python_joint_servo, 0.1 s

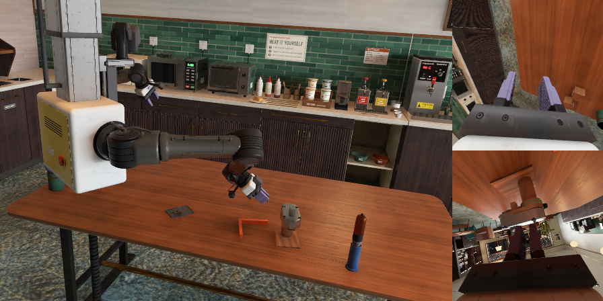R joints 95 37 -129 98 -140 77 -46, 608 -321 176, 54 -53 -65, 76 64 11, 11. L joints 97 71 -78 115 70 -88 -33, 527 403 452, 56 15 -82, -79 -21 -58, 43. Torso joints 372. Base. Camera -492 -1245 867, 65 69 -33, 74 -67 6
right.servo_j([1.660, 0.649, -2.244, 1.715, -2.447, 1.339, -0.795])
right.gripper.move(0.011)
left.servo_j([1.697, 1.232, -1.357, 1.999, 1.225, -1.531, -0.575])
left.gripper.move(0.043)
torso.move(0.372)
base.move(0.000, 0.000, 0.000)

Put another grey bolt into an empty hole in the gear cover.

right.servo_j([1.702, 0.735, -2.251, 1.750, -2.467, 1.349, -1.099])
right.gripper.move(0.008)
left.servo_j([1.673, 1.226, -1.315, 1.995, 1.225, -1.552, -0.582])
torso.move(0.369)
